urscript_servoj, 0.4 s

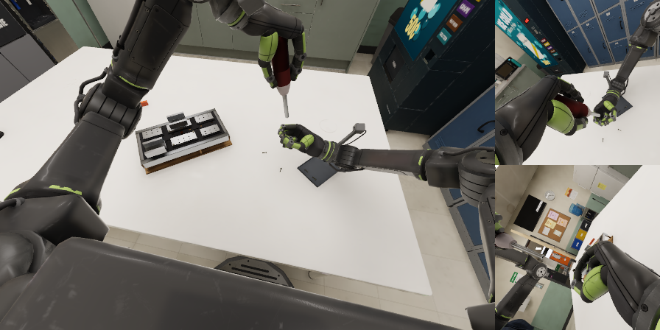R joints 80 28 -128 73 -130 -66 -48, 468 -1 160, -55 79 26, 82 58 -3, 0, tips 18 41 106, 19 53 107, 7 45 63, -10 43 56, -22 42 51. L joints 77 25 -41 106 75 -88 21, 468 16 342, 4 -21 -98, -63 75 -19, 27, tips 15 -22 124, 23 -63 125, 6 -64 126, -10 -43 57, -22 -42 51. Torso joints 361. Base. Head 12 56. Camera 94 14 558, 55 12 -83, 21 -98 0
servoj([1.4036, 0.4887, -2.2334, 1.2712, -2.2767, -1.1450, -0.8298]) # right
rq_move(255) # right
set_thumb([0.018, 0.041, 0.106]) # right
set_index([0.019, 0.053, 0.107]) # right
set_middle([0.007, 0.045, 0.063]) # right
set_ring([-0.010, 0.043, 0.056]) # right
set_little([-0.022, 0.042, 0.051]) # right
servoj([1.3381, 0.4397, -0.7126, 1.8487, 1.3098, -1.5313, 0.3586]) # left
rq_move(185) # left
set_thumb([0.015, -0.022, 0.124]) # left
set_index([0.023, -0.063, 0.125]) # left
set_middle([0.006, -0.064, 0.126]) # left
set_ring([-0.010, -0.043, 0.057]) # left
set_little([-0.022, -0.042, 0.051]) # left
set_torso([0.361])
set_base([0.000, 0.000, 0.0000])
set_head([0.2067, 0.9708])

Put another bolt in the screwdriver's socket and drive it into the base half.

servoj([1.3936, 0.4733, -2.2418, 1.2326, -2.3104, -1.1445, -0.8692]) # right
set_thumb([0.019, 0.045, 0.103]) # right
set_index([0.020, 0.050, 0.105]) # right
servoj([1.3404, 0.4395, -0.7121, 1.8480, 1.3112, -1.5328, 0.3592]) # left
rq_move(223) # left
set_thumb([0.015, -0.037, 0.121]) # left
set_index([0.023, -0.056, 0.123]) # left
set_middle([0.006, -0.058, 0.123]) # left
set_ring([-0.010, -0.042, 0.056]) # left
set_little([-0.021, -0.041, 0.051]) # left
set_base([0.000, 0.000, 0.0001])
